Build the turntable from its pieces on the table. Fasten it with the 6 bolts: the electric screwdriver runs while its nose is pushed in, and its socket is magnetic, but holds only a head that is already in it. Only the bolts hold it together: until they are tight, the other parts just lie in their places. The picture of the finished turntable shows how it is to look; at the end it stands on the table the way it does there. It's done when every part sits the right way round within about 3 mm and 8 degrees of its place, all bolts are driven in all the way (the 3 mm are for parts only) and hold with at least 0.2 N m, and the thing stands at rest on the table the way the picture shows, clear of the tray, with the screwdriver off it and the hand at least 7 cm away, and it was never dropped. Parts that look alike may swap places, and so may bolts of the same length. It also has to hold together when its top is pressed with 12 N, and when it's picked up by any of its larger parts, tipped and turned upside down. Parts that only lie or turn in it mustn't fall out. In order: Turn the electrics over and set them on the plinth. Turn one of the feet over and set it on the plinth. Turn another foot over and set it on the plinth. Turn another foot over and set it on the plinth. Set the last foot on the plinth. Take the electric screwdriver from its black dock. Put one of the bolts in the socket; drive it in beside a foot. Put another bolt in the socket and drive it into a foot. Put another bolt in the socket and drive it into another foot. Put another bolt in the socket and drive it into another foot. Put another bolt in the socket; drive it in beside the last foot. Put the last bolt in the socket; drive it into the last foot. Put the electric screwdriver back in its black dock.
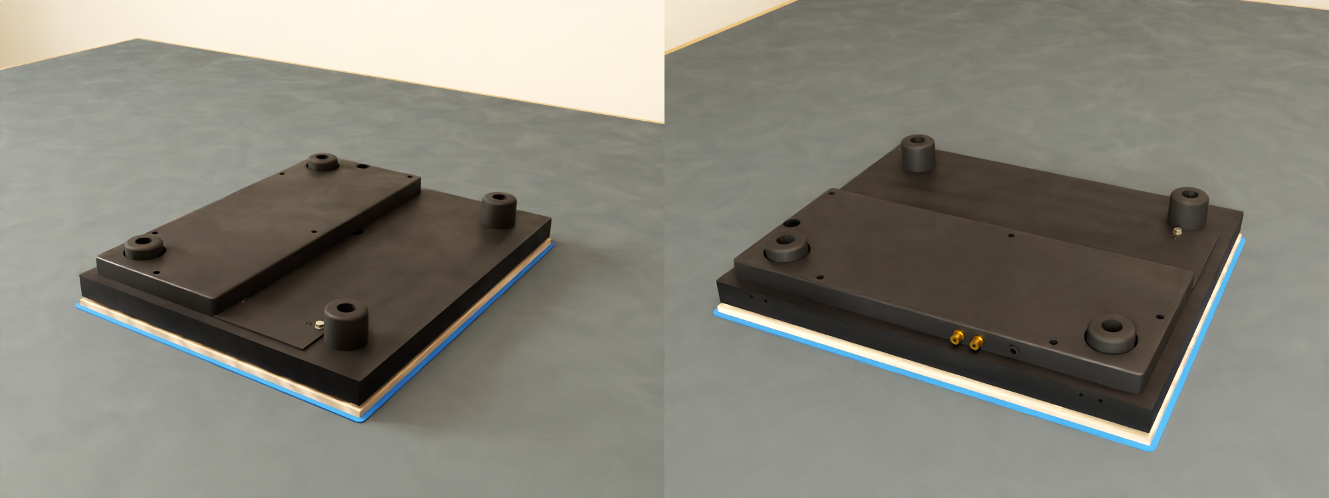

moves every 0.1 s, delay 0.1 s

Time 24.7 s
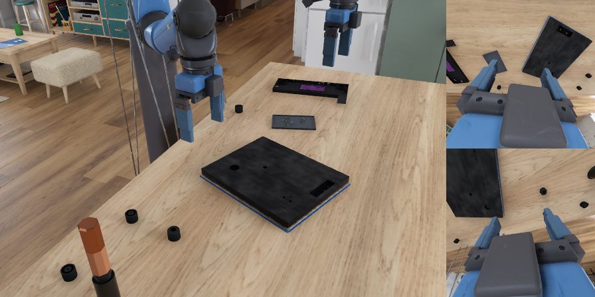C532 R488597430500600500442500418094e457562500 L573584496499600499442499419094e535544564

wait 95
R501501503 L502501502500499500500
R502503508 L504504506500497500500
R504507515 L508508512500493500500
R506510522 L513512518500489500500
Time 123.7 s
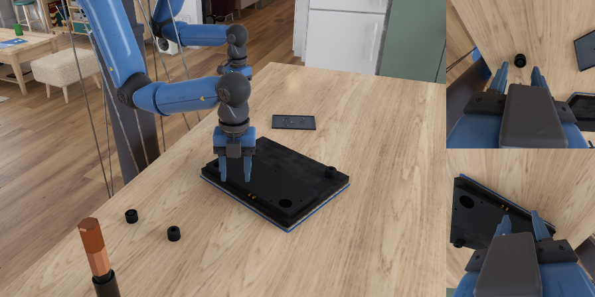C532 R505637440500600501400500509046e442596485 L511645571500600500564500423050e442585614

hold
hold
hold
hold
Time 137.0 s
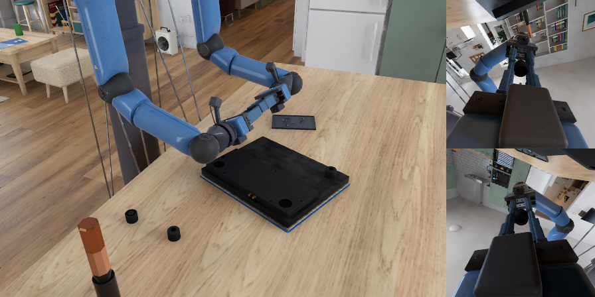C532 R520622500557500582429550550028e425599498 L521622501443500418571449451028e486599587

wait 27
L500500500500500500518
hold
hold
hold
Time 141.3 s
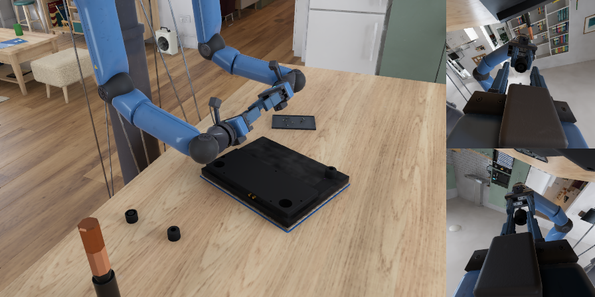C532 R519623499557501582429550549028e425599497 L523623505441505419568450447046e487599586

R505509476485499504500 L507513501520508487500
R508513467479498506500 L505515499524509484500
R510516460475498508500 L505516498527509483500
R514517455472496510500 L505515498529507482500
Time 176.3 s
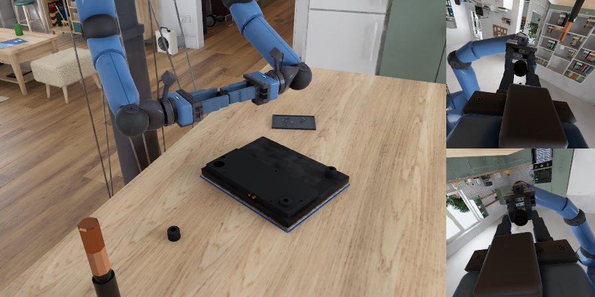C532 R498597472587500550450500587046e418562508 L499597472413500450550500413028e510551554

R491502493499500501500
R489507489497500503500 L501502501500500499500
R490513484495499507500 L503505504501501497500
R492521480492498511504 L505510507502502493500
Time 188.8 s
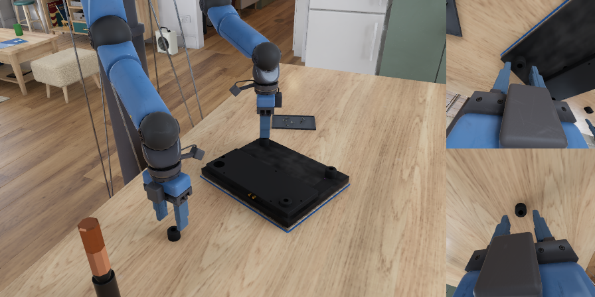C532 R468646412500600501418500558050e433558477 L528640501500600500491500400042e493560570

L500497500
hold
hold
hold
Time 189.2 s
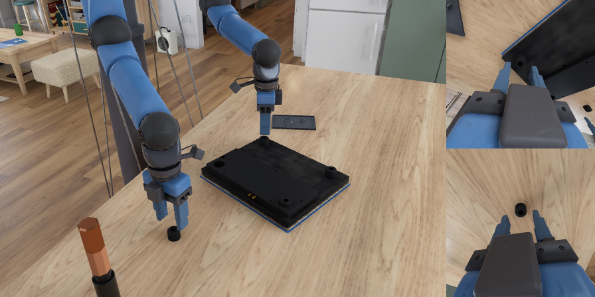C532 R468646411500600501418500558050e433558477 L528638501500600500491500400042e493560570

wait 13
R500501500
R499504500
R499507500
R499510500
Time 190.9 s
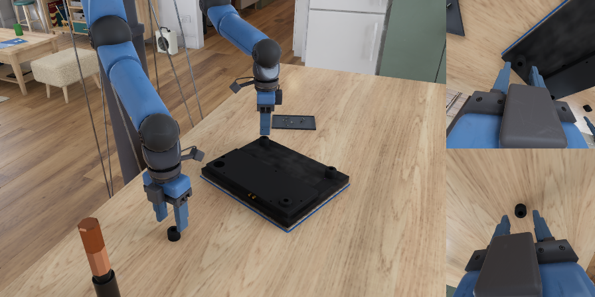C532 R468647411500600501418500558050e433558477 L528638501500600500491500400042e493560570

R499511501
R500511500
R500508499
R500505500
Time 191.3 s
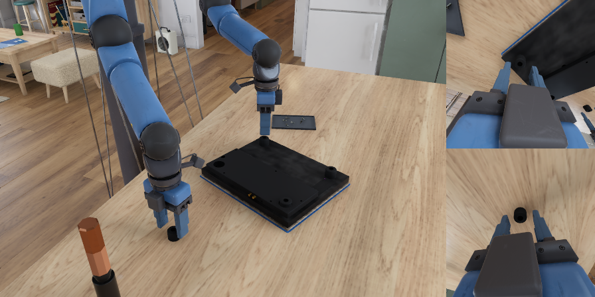C532 R468652411500600501418500558050e434558475 L528638501500600500491500400042e493560570

R500503500500500500460
R500501500500500500460
R500500500500500500460
R500500500500500500460
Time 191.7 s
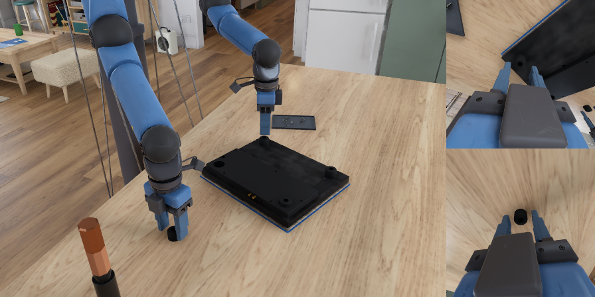C532 R468653411500600501418500558039e435557474 L528638501500600500491500400042e493560570

R500500500500500500468
hold
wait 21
R500498500 L504498499
R500495501 L509496498500499500500
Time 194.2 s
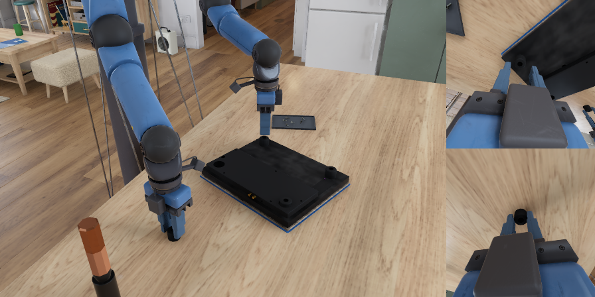C532 R468653411500600501418500558028e435557474 L528638501500600500491500400042e493560570

R501491503500499500500 L516495497
R503487507500498500500 L522494496
R507483513500496500500 L525494495
R510482518500493500500 L524496496
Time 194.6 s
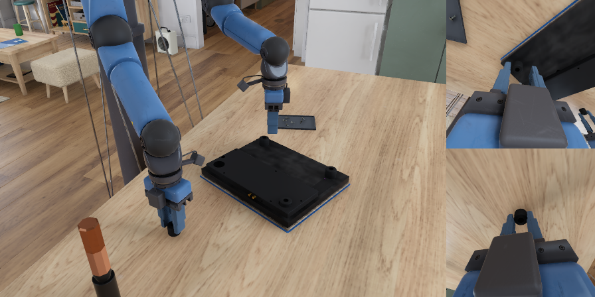C532 R469649413500600501417500556028e434558477 L535636499500600500492500400042e496559567

R514481525500491500500 L521496497
R517482531500488500500 L516497497500501500500
R520484536501486500500 L509499498
R521486538501485500500 L504499499
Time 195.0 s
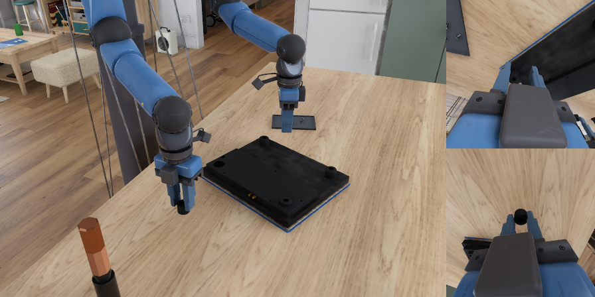C532 R475641423500600500410500545028e431561487 L544635497499600500491500400042e501557562

R521489540501484500500 L501500500
R521492541501484499500
R520495542500483499500
R518497543500483500500
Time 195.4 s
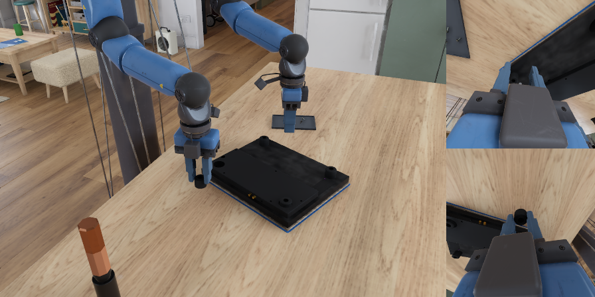C532 R484636440500600500403500522028e428562494 L545634497500600500491500400042e501556561

R515499544501483500500
R513501543501484500500
R510503537501486500500
R507504530501489499500
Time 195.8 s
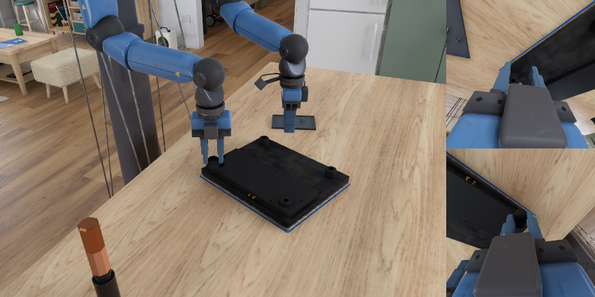C532 R491635459499600500400499497028e424562499 L545634497500600500491500400042e501556561

R504504522501492499500
R501502514500495500500
R500501507500497500500
hold
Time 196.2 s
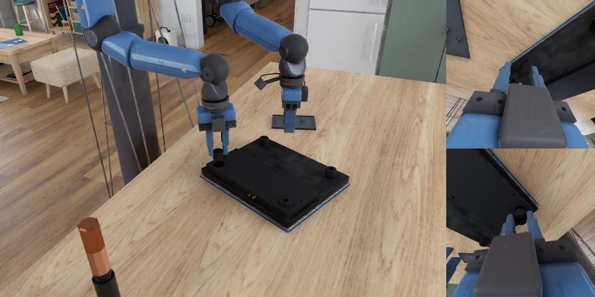C532 R494637469500600500401500484028e422562500 L545634497500600500491500400042e501556561

hold
hold
hold
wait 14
R500503500
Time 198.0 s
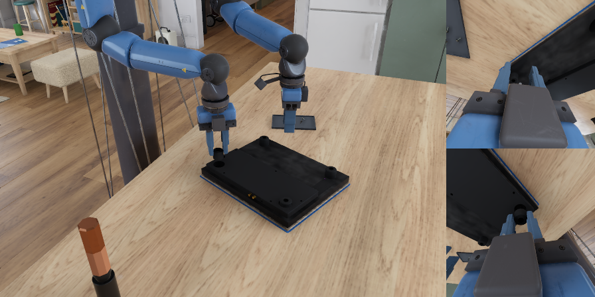C532 R494637470500600501401500483028e421562500 L545634497500600500491500400042e501556561

R500506501
R500506500
R500506500
R500506500
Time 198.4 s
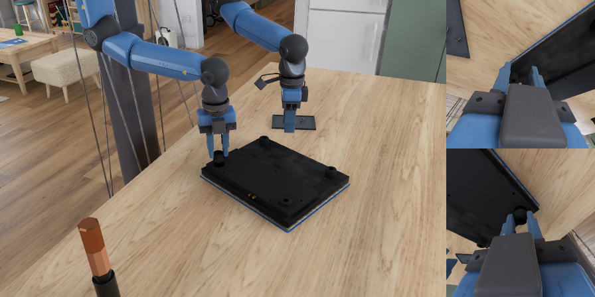C532 R494639470500600501401500483028e422562500 L545634497500600500491500400042e501556561

R500505500
R500505500
R500506501
R500505501
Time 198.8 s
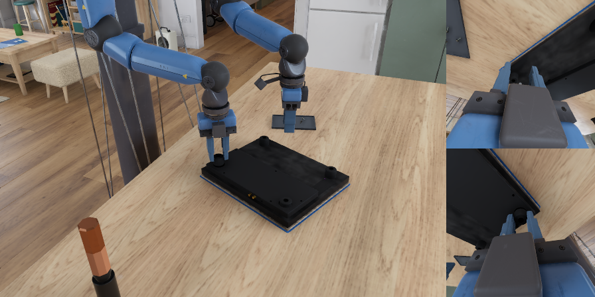C532 R494642470500600501401500483028e422562500 L545634497500600500491500400042e501556561

R501505500
R500506500
R500506500
R500506500
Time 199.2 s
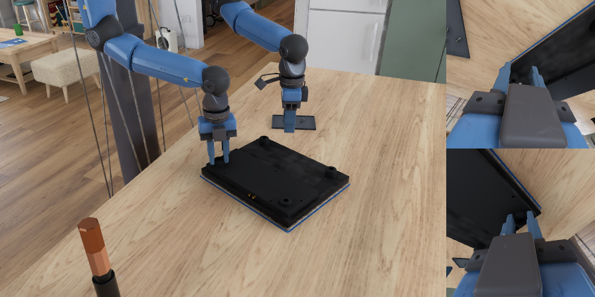C532 R494645470500600501401500483028e423562499 L545634497500600500491500400042e501556561

R500506500
R500506500
R500507500
R500500500
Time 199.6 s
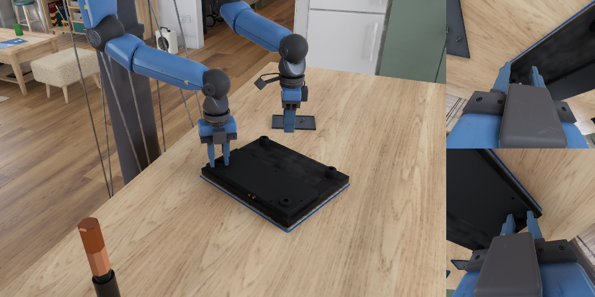C532 R494646470500600500401500483028e424562499 L545634497500600500491500400042e501556561

hold
hold
hold
hold
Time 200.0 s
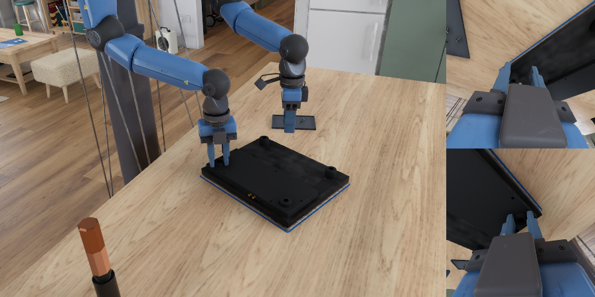C532 R494646470500600501401500483028e424562499 L545635497500600500491500400042e501556561

hold
hold
hold
hold
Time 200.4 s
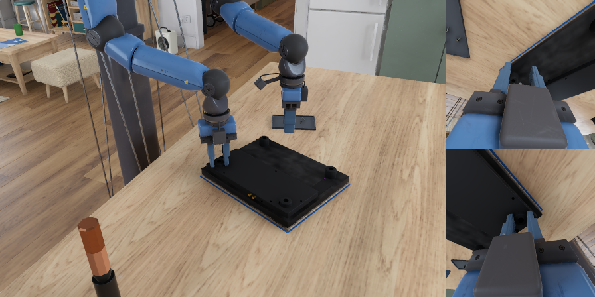C532 R494646470500600500401500483028e424562499 L545634497500600500491500400042e501556561

hold
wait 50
R500500500500500500514 L500500501500499500468
L502500505500497500500
L505501511500494500500
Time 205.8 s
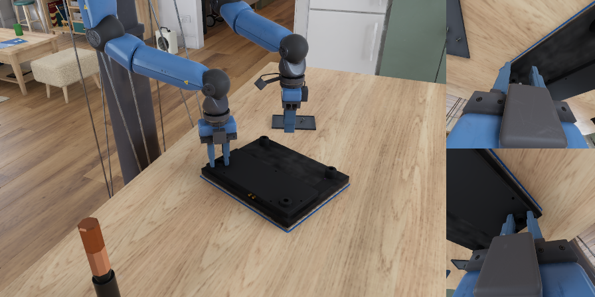C532 R494646470500600501401500483028e424562499 L545634497500600500491500400042e501556562

L509502519500489500500
L512502526500484500500
R500496500 L513504535500479500500
R500492499 L513505543500476500500
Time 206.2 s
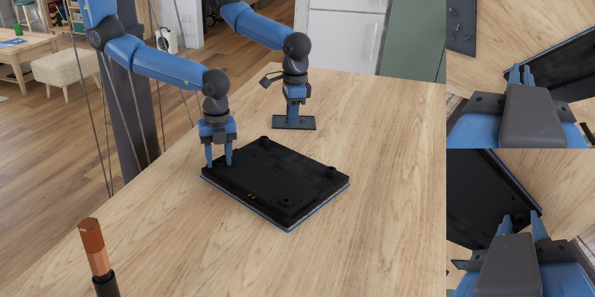C532 R494646470500600501401500483042e424562499 L549635505499600500508500400009e501558566

R500488496500499500500 L513506548500473499500
R500485490500498500520 L512506551500472499500
R499483480500497500500 L511504551500472500500
R497482470500495500500 L510502549501471500500
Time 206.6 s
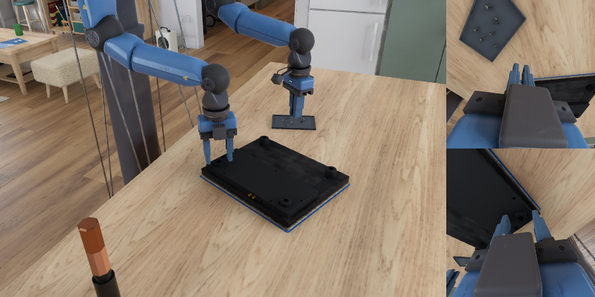C532 R494641468500600501402500481056e423562499 L555638525500600499546499411009e496561577

R496484461500492500500 L509502550501470499500
R496487455500489500500 L509502550501471499500
R495487453499486500500 L509502543501474500500
R495487453499484501500 L509501534501478500500
